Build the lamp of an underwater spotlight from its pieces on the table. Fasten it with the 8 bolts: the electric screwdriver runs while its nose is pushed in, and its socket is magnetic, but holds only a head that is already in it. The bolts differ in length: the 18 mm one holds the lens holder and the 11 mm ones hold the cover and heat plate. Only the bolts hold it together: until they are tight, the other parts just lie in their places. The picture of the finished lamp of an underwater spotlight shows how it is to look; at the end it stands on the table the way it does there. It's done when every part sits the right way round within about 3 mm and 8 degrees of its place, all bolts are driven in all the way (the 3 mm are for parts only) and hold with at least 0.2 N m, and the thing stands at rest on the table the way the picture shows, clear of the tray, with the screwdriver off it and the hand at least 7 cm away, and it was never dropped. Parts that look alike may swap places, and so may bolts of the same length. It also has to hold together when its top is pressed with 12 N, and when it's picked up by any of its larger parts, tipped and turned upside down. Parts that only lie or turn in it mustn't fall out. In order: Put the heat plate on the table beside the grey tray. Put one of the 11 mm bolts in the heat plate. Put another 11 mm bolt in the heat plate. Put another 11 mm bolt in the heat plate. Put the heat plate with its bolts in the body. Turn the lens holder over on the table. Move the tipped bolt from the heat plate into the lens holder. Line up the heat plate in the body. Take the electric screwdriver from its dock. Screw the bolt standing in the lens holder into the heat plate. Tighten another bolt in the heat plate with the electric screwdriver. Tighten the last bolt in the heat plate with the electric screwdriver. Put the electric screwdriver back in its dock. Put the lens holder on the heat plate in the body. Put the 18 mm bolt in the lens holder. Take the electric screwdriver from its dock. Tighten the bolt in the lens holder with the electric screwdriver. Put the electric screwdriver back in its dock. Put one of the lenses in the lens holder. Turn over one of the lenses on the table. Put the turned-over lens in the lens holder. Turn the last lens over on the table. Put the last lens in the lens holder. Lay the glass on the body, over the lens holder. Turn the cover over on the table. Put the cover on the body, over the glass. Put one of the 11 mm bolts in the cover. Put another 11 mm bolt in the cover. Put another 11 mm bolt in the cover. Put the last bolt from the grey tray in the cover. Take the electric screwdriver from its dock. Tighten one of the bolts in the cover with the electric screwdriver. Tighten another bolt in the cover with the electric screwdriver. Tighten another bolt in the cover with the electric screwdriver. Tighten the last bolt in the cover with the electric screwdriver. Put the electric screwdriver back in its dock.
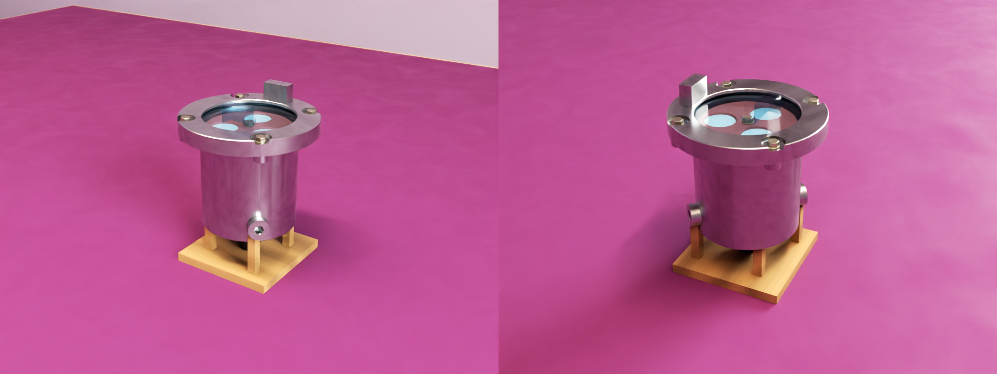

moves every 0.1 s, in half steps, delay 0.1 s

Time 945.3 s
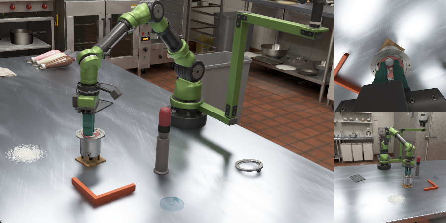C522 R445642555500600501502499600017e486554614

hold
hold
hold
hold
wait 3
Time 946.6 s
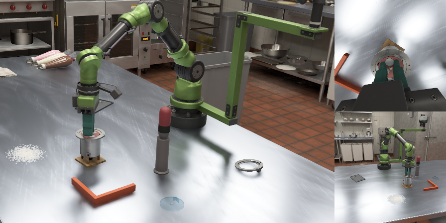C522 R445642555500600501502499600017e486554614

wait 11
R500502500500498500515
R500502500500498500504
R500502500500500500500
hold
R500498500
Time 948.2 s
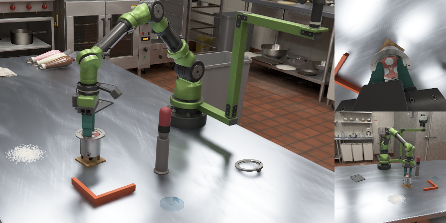C522 R445642555500600501502499600023e486554614

R500494500
R505484497500502500500
R512474490500506500500
R525470477500512500500
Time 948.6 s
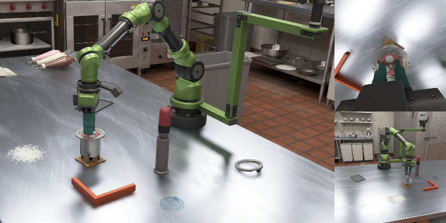C522 R446639555500600501503499600021e486554614

R543470463500520500500
R557476452500528500505
R568484442500532500500
R573494439500534500500
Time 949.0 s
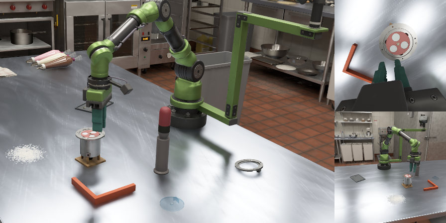C522 R458633544500600501523499597021e493553609

R571502440500536500500
R572508442500536500511
R572512442498536501500
R572516442498536501500
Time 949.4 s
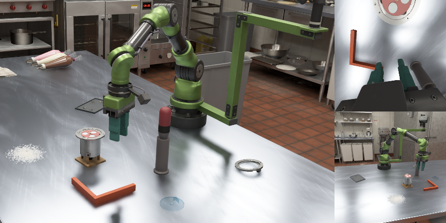C522 R472634533500600501546499589034e498555603

R569518441500536500500
R569522441499534498500
R569526441499534498500
R568530442498534501500
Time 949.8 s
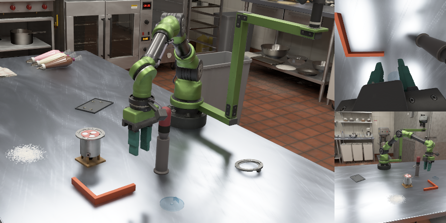C522 R490639518500600501570499571034e507563591

R568534442498534501500
R565534446500530500500
R560534452500526500500
R546528464498522501500
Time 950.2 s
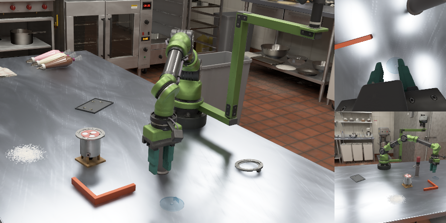C522 R503646507500600501584500555034e513571584

R531520475497516499500
R517510486499508498500
R506504494500502500500
hold
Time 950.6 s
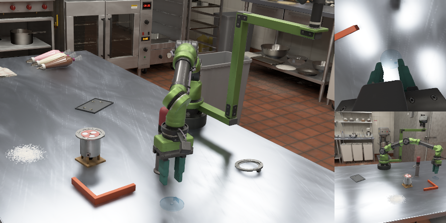C522 R509650503500600500589500546034e517579579

hold
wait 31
R500502500
R503508498
R508516497500500500492
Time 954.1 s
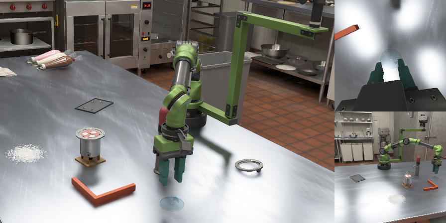C522 R509650503500600500589500546034e517579579

R513526494500498500500
R516534492500498500488
R516540492
R513540494
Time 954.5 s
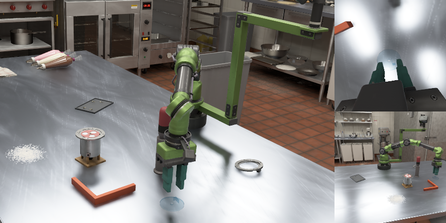C522 R512656501500600500588500547022e518584577

R507532496500498500500
R503522498
R500516500
R500510500
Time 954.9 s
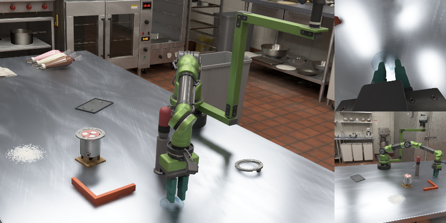C522 R513662501500600500588500548022e519587576

hold
hold
R500500500500500500478
hold
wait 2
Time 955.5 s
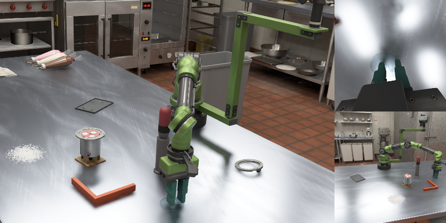C522 R513664501500600500588500548022e519587576

hold
hold
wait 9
R500498500
R500494500
